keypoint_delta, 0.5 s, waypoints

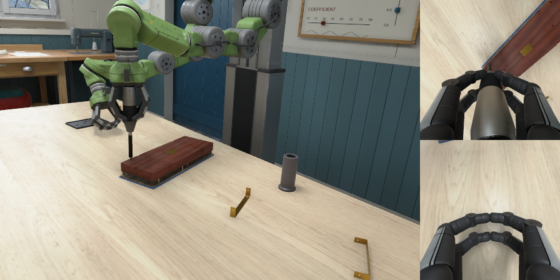R -359 395 1259, 38 81 -45, -76 0 -64, 0, tips 18 -6 130, 18 6 130, -18 7 130, -18 -6 130. L -210 252 921, 1 100 1, 98 -1 19, 11, tips 18 15 144, 18 -13 144, -18 -13 144, -18 14 144. Base. Camera 423, 1 32 95, 100 -5 0

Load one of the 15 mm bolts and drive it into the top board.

R500500500500500500500500500t500501499i500498499m500497498r500502498 L499505499490500499512500503t498485493i504523488m504524488r504474486 B500500500
